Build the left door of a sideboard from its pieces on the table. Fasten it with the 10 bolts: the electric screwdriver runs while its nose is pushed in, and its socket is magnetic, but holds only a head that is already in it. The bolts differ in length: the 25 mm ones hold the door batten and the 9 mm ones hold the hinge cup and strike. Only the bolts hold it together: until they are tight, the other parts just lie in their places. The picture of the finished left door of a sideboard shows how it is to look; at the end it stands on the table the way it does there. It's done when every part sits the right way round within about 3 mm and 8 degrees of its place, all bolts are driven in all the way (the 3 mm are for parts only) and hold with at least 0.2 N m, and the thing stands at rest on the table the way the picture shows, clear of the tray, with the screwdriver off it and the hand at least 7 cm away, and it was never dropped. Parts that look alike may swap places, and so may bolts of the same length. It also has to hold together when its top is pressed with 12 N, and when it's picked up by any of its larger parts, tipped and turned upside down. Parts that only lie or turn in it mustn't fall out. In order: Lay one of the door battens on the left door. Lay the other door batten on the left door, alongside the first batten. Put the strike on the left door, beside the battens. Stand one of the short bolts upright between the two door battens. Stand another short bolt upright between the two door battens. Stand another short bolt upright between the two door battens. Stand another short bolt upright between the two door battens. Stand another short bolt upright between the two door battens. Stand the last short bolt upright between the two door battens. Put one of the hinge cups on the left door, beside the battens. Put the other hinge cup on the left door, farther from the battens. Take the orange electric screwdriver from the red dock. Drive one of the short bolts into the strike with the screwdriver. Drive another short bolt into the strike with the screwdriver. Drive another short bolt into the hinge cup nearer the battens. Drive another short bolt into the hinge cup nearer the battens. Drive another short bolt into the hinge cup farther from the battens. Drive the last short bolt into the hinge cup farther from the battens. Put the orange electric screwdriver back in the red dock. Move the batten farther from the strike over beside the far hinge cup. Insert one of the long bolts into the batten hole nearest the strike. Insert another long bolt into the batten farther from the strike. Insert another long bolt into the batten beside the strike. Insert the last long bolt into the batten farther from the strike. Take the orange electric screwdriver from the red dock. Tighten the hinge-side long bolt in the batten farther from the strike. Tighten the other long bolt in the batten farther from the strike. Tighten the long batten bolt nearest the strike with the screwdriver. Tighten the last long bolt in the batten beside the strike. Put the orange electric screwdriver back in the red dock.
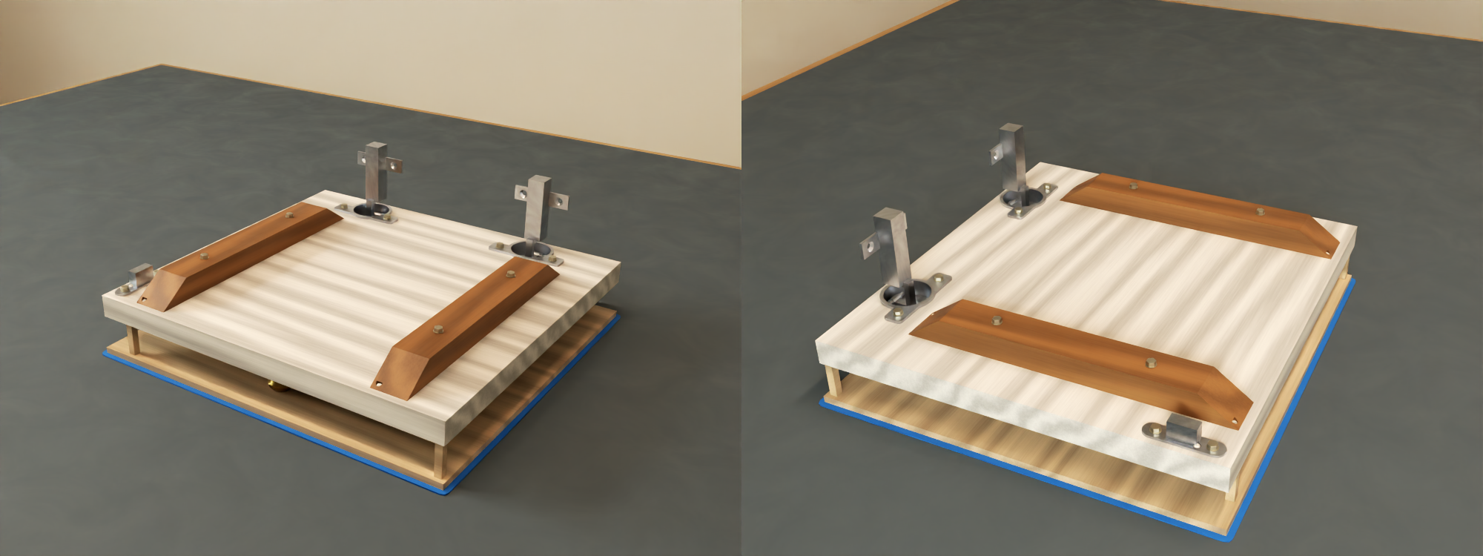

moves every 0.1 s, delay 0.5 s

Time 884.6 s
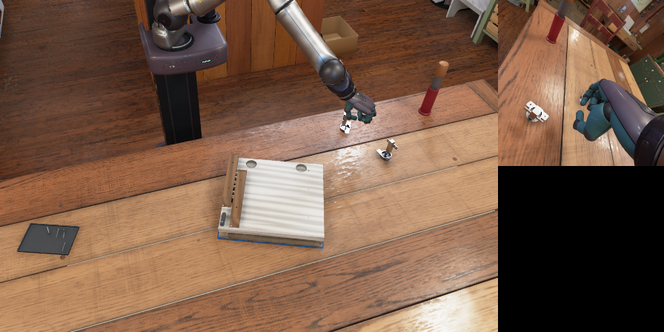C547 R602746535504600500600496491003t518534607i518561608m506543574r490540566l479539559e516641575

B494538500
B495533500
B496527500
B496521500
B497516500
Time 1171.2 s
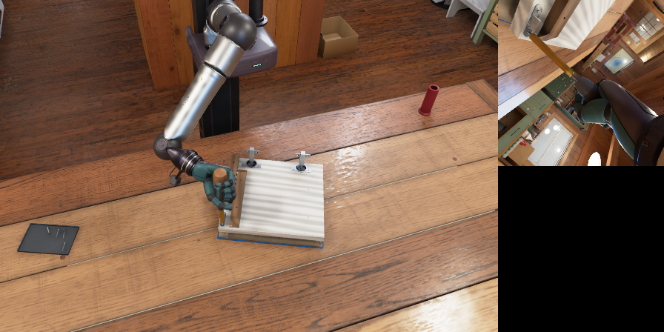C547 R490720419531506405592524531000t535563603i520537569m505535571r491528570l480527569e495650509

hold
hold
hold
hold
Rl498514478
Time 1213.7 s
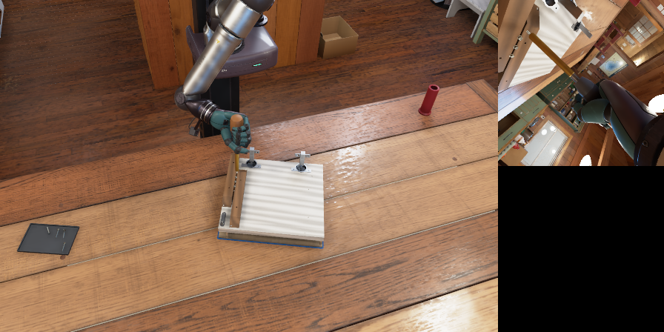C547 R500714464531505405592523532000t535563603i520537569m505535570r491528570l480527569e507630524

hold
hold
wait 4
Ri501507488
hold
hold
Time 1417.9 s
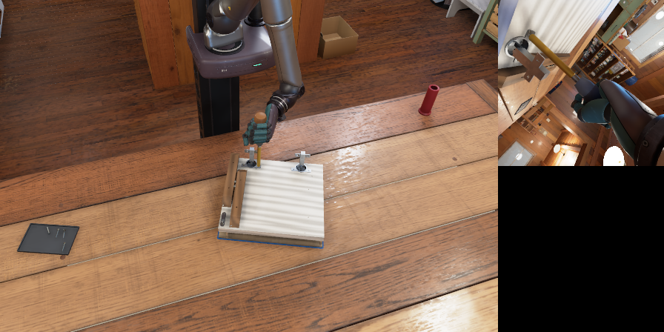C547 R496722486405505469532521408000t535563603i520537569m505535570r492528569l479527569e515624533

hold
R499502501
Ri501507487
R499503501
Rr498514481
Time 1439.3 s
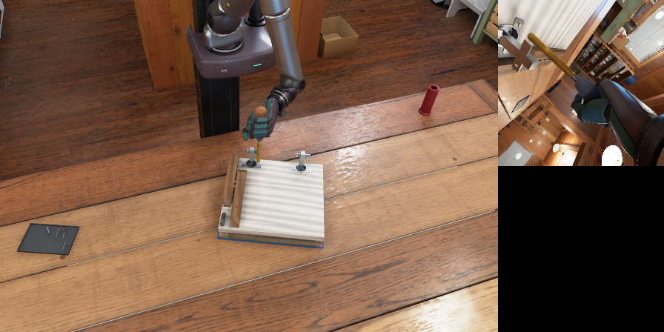C547 R496714486405505469532521407000t535563603i520537569m506535570r491528569l479527569e511618539

R477514476l498513479
R487519488
R495519496
R499515500
R500509501
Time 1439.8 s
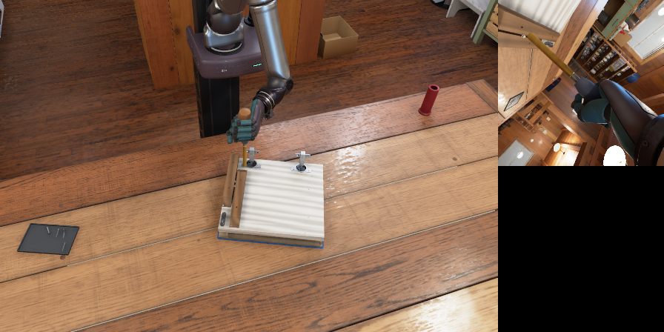C547 R481709469405505470530521407000t535563603i520537569m506535570r491528569l479527569e502615538

hold
hold
hold
hold
hold
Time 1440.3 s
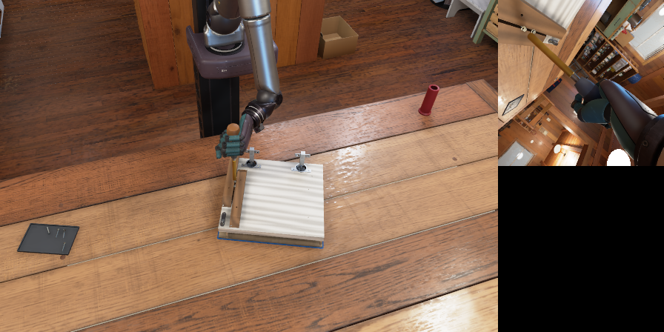C547 R478715466405505469531521407000t535563603i520537569m506535570r491528569l479527569e502621531

hold
hold
hold
hold
Rm498508486
hold
hold
Rr499514481
hold
hold
hold
hold
hold
Rr498514481
Ri500507487m499508486
hold
hold
hold
hold
Ri501507487
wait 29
Rm498508486
hold
hold
Ri501507487
hold
hold
hold
hold
hold
hold
Rm499508486
hold
hold
hold
hold
hold
Rl499513478
hold
hold
hold
hold
hold
hold
Rl498513479
hold
hold
hold
hold
hold
hold
Ri501507488
hold
hold
hold
hold
hold
hold
Rm498508486
hold
hold
hold
hold
hold
hold
hold
hold
hold
hold
Rm499508486
Rl498513479
hold
hold
hold
hold
hold
hold
hold
hold
hold
Ri501507487
hold
Rr498514481
hold
hold
hold
hold
hold
hold
R499500501
R499501501
hold
R499501501
R499501501
R499502501500500500500m498508486
R499502500
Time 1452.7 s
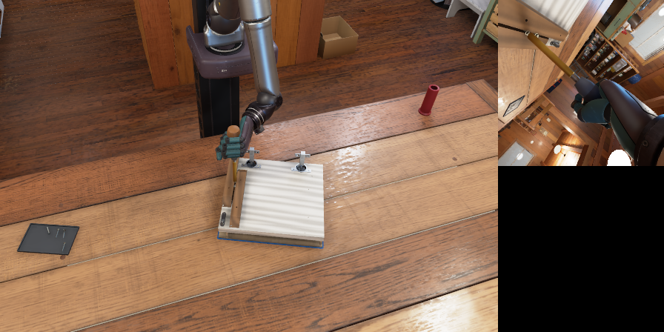C547 R478716466405506469531521407000t535563603i520537569m506535570r491528569l479527569e502621531

R499503500
R499505500500500501500
R499506501
hold
hold
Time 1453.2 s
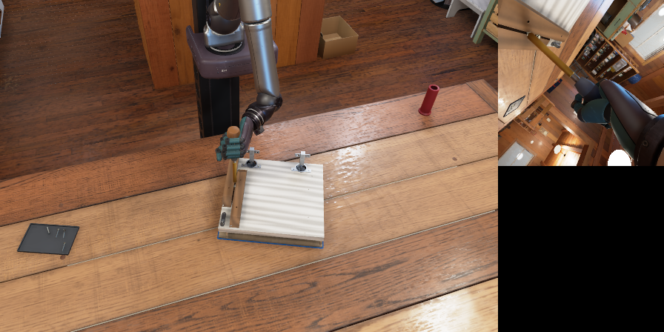C547 R478717466405506469531521407000t535563603i520537569m505535570r491528569l479527569e503622530

Rm499508486
hold
R499500502
R500497502500500501500
R500496502500500500500
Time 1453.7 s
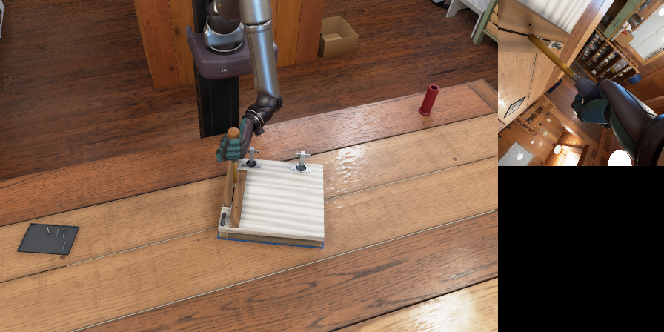C547 R478718466405506469531520407000t535563603i520537569m505535570r491528569l479527569e503622529

R500496501
R499494501
R499491501
R499490501i500507488
R499490501l499514479
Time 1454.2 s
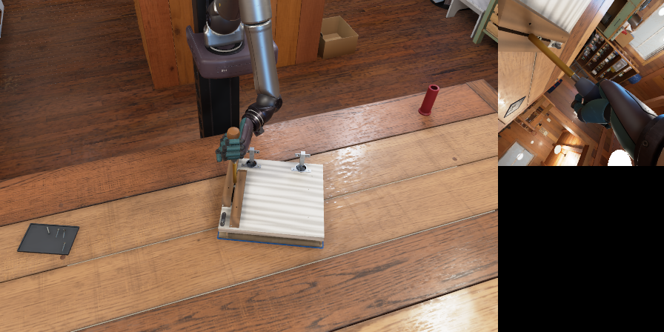C547 R478718466405506469531521407000t535563603i520537569m505535570r491528569l479527569e503622530

R499492501r499514481
hold
hold
hold
Rl498513479
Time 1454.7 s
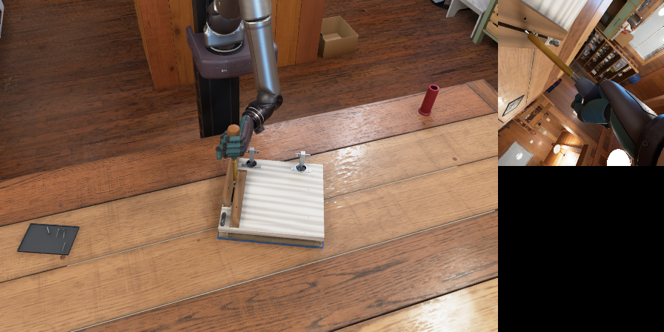C547 R478715466405505469531520407000t535563603i520537569m505535570r491528569l479527569e502620532

hold
Rr498514481
Ri501507487
hold
Rl498513479
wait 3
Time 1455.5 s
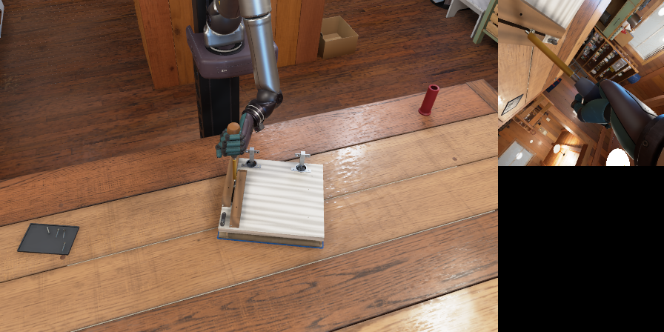C547 R478714466405505469531521407000t535563603i520537569m505535570r491528569l479527569e502619533

hold
hold
hold
hold
hold
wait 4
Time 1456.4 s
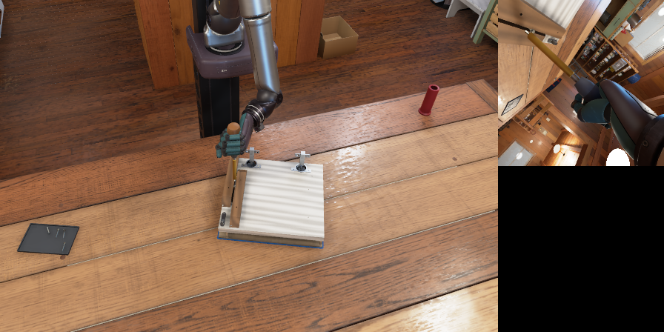C547 R478714466405505469531521407000t535563603i520537569m505535570r491528569l479527569e502619533

hold
hold
hold
hold
hold
hold
Ri501507488
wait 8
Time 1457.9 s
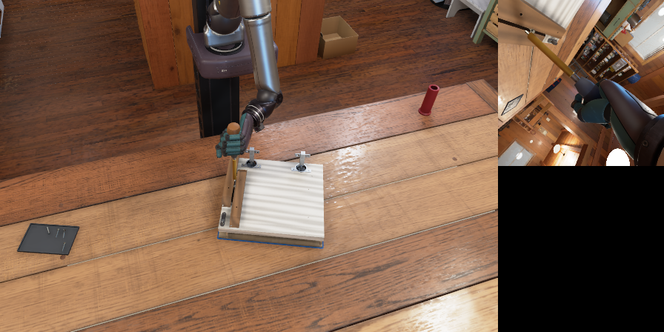C547 R478714466405505469531521407000t535563603i520537569m505535570r491528569l479527569e502619533

hold
hold
hold
hold
hold
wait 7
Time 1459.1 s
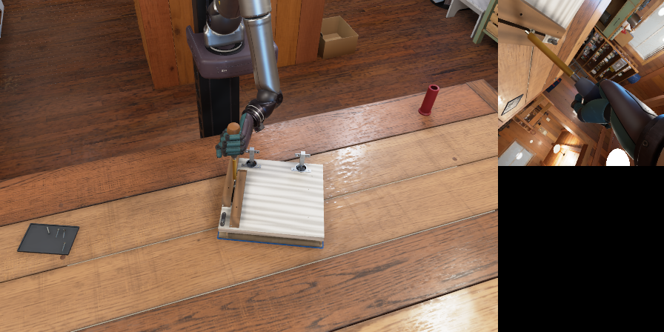C547 R478714466405505469531521407000t535563603i520537569m505535570r491528569l479527569e502619533

hold
hold
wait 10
Ri501507487
hold
hold
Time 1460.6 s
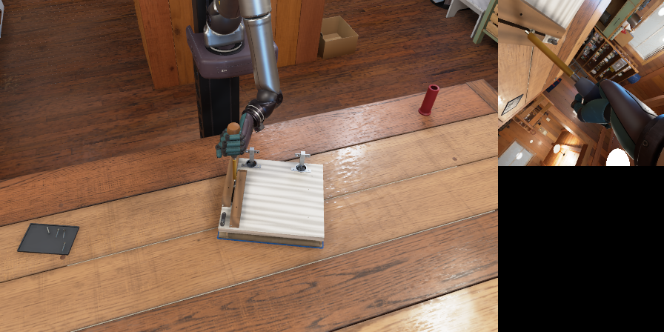C547 R478714466405505469531521407000t535563603i520537569m505535570r491528569l479527569e502619533

hold
hold
hold
hold
hold
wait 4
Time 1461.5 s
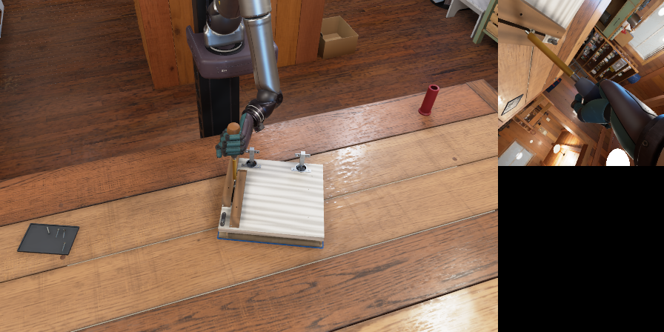C547 R478714466405505469531521407000t535563603i520537569m505535570r491528569l479527569e502619533

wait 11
Rl499514479
hold
hold
hold
Rl498513479
hold
